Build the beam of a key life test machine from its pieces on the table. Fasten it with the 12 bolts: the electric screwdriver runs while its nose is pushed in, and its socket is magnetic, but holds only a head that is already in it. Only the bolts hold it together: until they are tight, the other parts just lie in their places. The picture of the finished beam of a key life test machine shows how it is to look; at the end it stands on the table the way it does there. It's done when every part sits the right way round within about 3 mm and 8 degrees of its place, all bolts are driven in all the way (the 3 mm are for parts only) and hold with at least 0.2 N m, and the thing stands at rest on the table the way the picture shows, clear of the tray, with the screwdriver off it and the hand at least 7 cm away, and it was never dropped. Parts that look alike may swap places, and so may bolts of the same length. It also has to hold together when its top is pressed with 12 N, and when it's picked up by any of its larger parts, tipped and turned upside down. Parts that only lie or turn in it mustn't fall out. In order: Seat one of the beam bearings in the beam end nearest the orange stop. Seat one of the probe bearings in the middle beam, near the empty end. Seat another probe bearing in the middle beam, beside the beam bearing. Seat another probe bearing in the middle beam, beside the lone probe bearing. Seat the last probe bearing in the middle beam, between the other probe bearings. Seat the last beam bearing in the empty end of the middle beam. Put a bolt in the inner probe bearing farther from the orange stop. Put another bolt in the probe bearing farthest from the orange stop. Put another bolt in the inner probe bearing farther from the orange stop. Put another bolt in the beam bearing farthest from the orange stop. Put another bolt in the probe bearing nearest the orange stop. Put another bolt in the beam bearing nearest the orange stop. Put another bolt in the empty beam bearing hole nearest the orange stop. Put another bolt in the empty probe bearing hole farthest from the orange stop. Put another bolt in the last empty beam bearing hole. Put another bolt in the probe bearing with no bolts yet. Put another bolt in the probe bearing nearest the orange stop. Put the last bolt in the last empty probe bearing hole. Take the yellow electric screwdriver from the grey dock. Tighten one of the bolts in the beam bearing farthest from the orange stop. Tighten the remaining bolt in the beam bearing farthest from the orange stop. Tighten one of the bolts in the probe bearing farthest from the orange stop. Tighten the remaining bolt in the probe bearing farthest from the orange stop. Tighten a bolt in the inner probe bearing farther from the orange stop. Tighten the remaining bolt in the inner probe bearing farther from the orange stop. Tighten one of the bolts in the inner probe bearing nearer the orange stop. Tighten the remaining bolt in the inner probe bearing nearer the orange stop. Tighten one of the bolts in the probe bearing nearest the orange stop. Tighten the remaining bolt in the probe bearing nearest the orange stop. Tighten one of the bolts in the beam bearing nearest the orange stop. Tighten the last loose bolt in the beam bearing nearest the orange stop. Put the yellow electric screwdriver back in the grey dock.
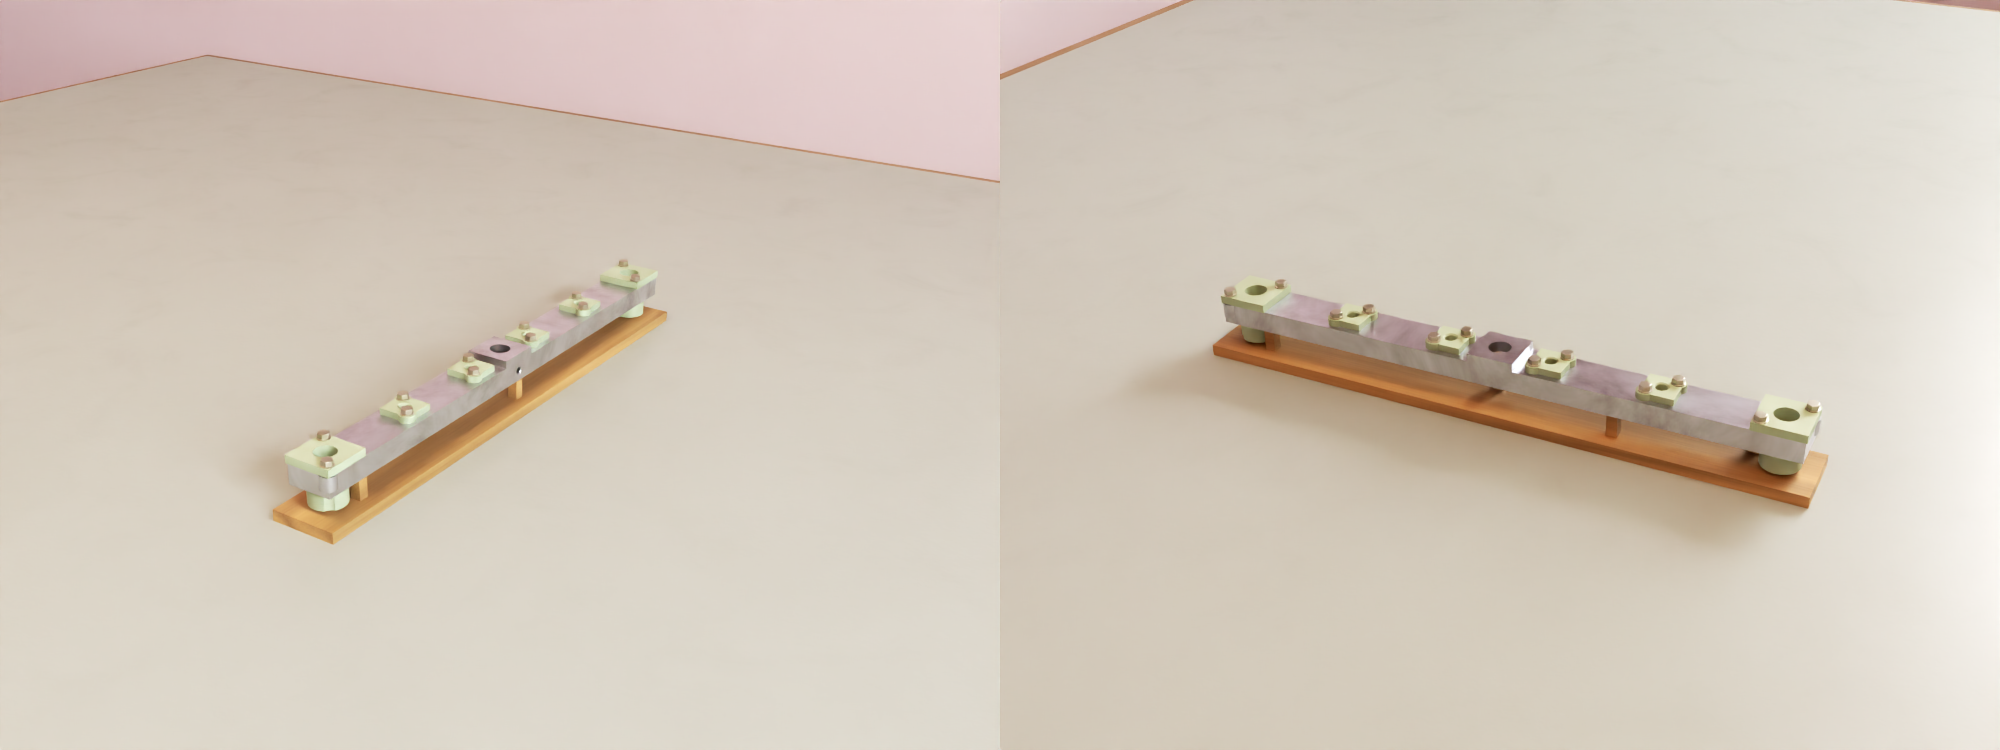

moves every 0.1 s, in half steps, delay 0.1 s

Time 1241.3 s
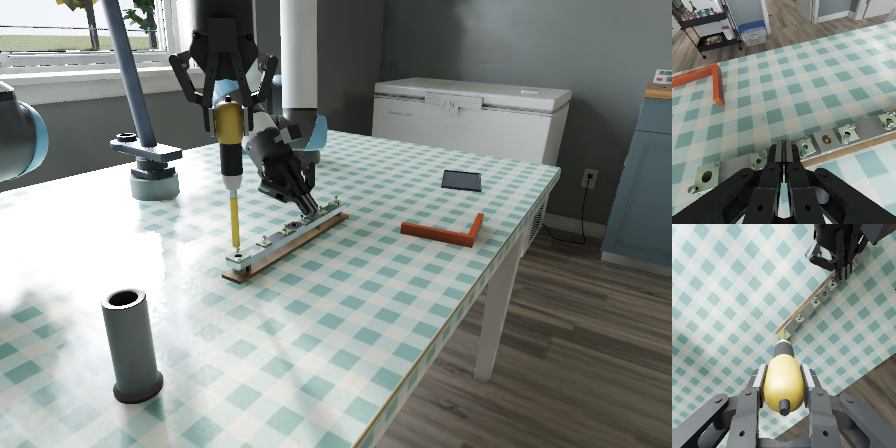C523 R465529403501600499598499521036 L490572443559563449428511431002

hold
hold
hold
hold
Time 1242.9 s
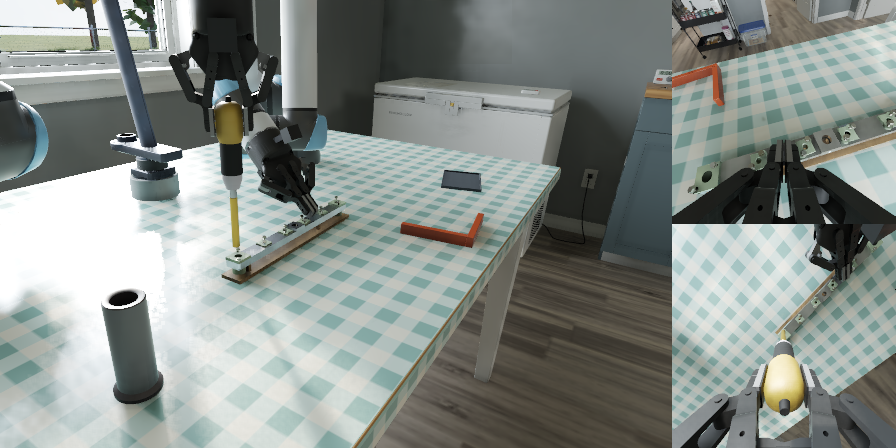C523 R465529403501600499598499521036 L490572443559563449428511431002

hold
hold
hold
hold
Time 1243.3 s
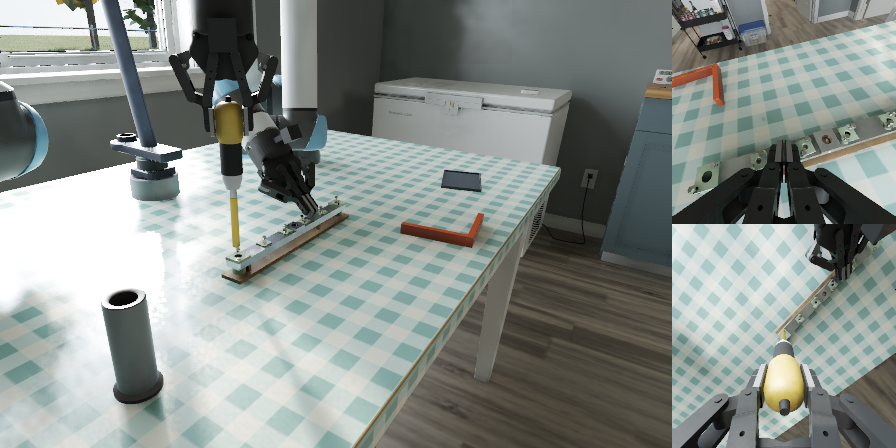C523 R465529403501600499598499521036 L490572443559563449428511431002

hold
hold
hold
hold
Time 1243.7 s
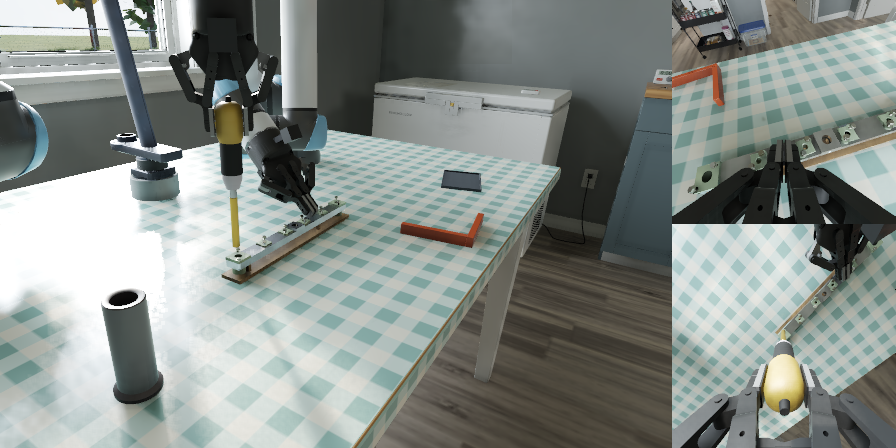C523 R465529403501600499598499521036 L490572443559563449428511431002

hold
hold
hold
hold
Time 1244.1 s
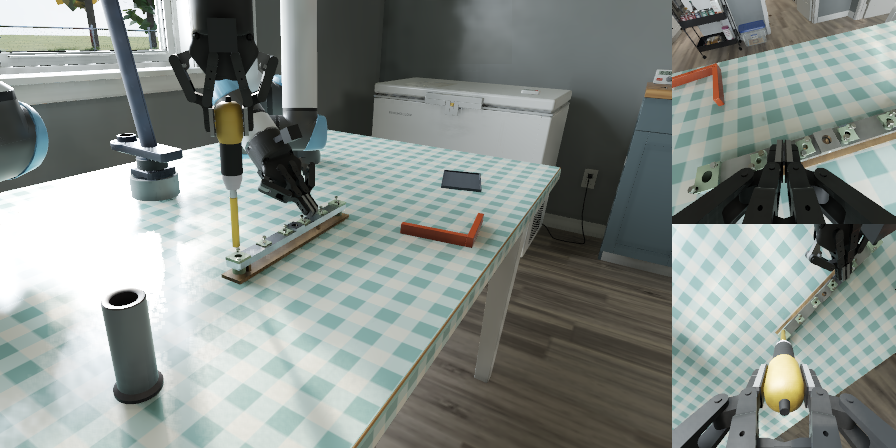C523 R465529403501600499598499521036 L490572443559563449428511431002

hold
hold
hold
hold
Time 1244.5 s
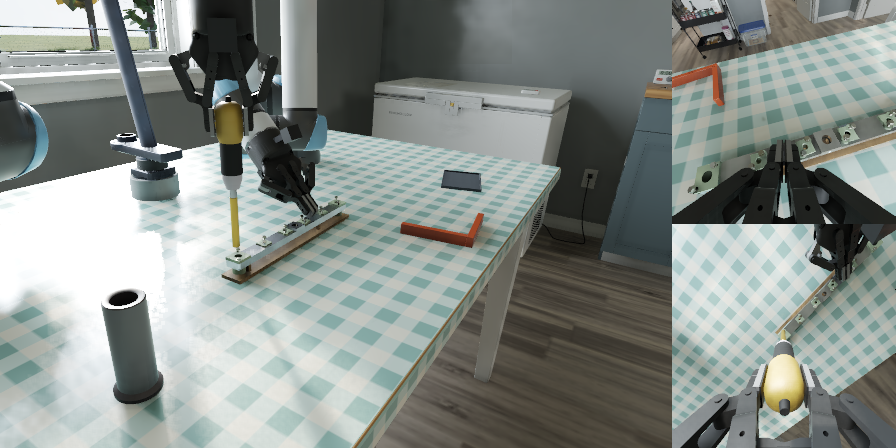C523 R465529403501600499598499521036 L490572443559563449428511431002

hold
hold
hold
hold
hold
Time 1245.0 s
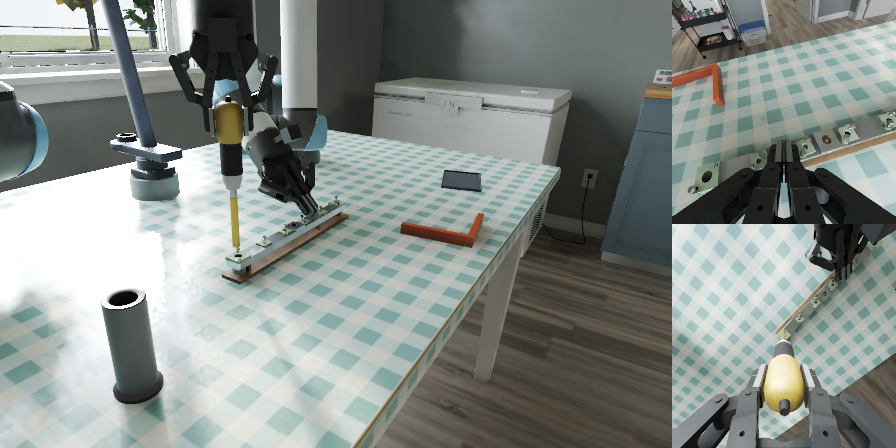C523 R465529403501600499598499521036 L490572443559563449428511431002

hold
hold
hold
hold
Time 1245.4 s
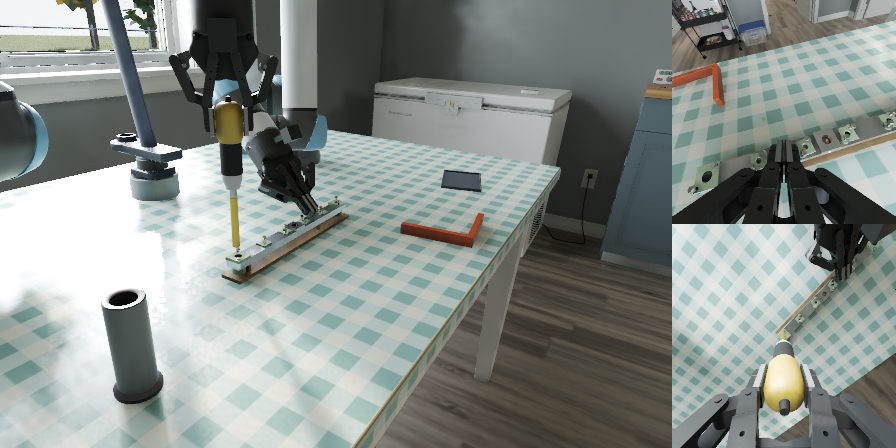C523 R465529403501600499598499521036 L490572443559563449428511431002

hold
hold
R501500502
R501504502
R500508500
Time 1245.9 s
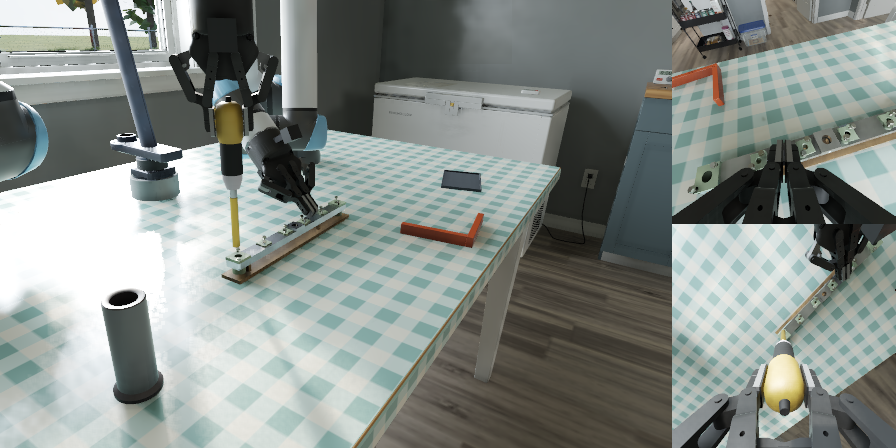C523 R465529403501600499598499521036 L490572443559563449428511431002

R500508500
R500510500
hold
R499506498
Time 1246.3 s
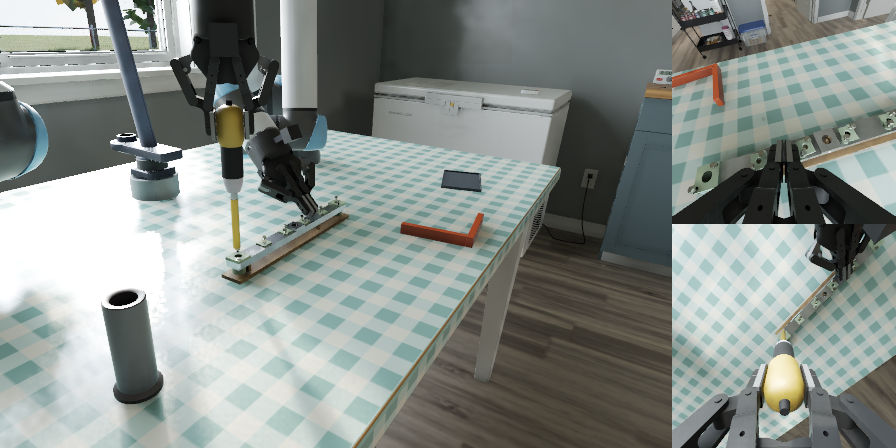C523 R465530403501600500598499521036 L490572443559563449428511431002

R499506498
R500508500
hold
hold
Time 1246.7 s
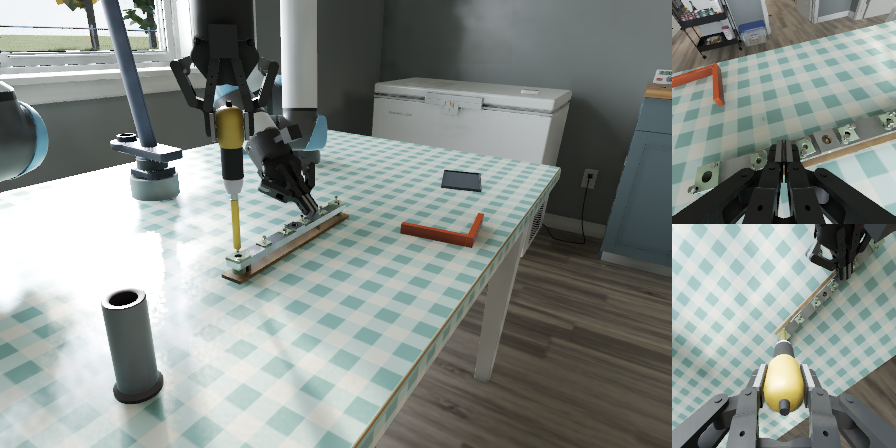C523 R465530403501600500598499521036 L490572443559563449428511431002

R499508498
hold
R500506500
hold
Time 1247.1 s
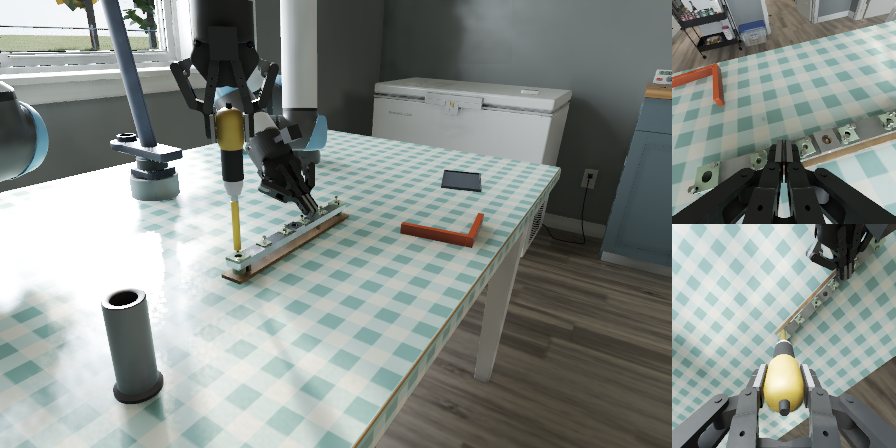C523 R465531403501600500598499521036 L490572443559563449428511431002

R500508500
hold
hold
hold
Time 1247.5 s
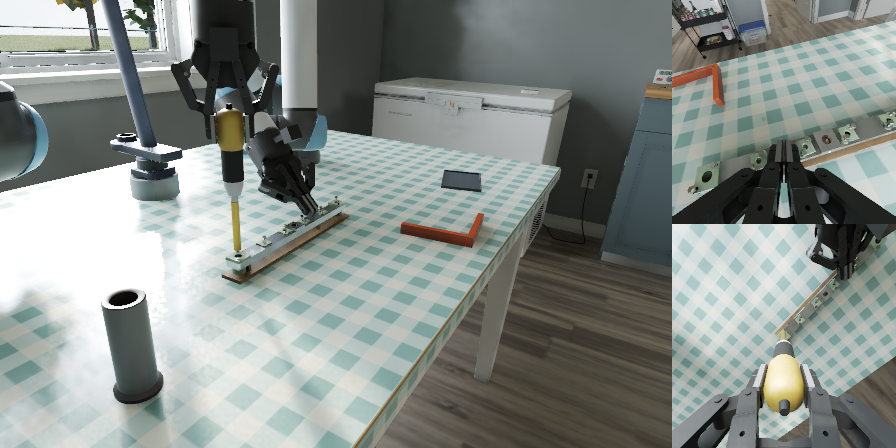C523 R465531403501600500598499521036 L490572443559563449428511431002

R500508500
hold
hold
hold
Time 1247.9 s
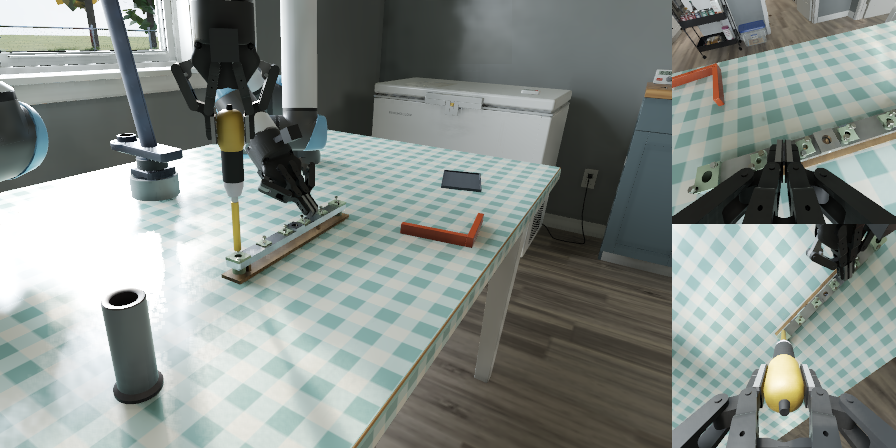C523 R465531403501600500598499521036 L490572443559563449428511431002

R500508500
hold
hold
hold
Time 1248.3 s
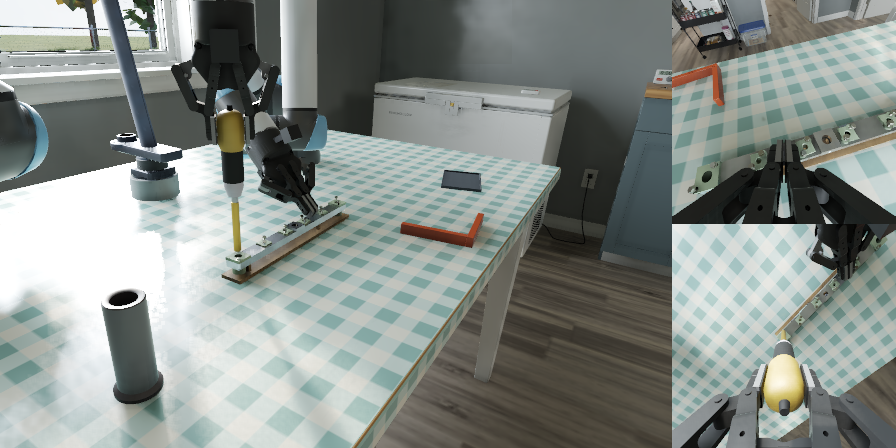C523 R465531403501600500598499521036 L490572443559563449428511431002

R500508500
hold
hold
R499508498
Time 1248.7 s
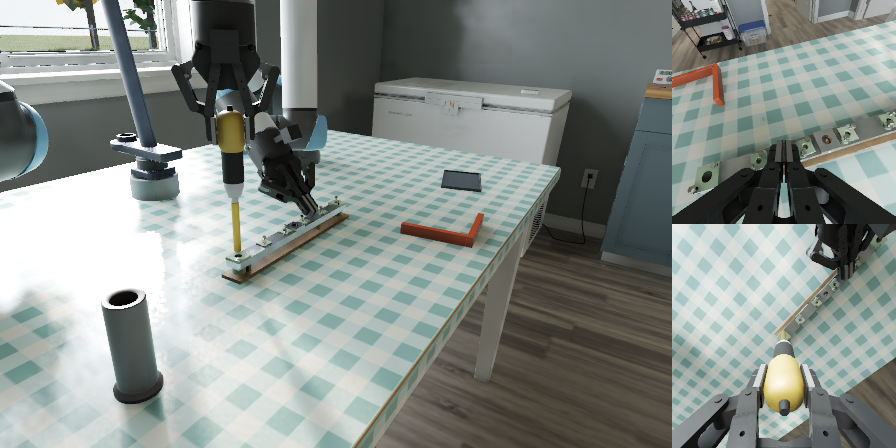C523 R465532403501600500598500521036 L490572443559563449428511431002

hold
R500508500
hold
hold
